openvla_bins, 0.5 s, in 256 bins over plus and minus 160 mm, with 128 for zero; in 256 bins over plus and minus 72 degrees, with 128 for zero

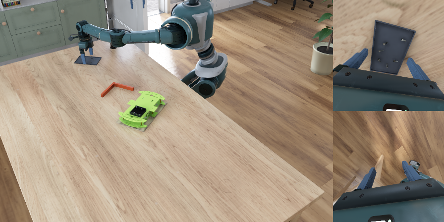R -213 -775 2407, 0 79 61, 99 -10 13, 74. L -498 -340 2057, 0 79 62, 17 -61 78, 110. Base. Camera 1017, 0 -79 -61

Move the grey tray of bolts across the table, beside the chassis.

128 128 128 128 128 128 171 128 135 133 128 128 128 255 128 128 128
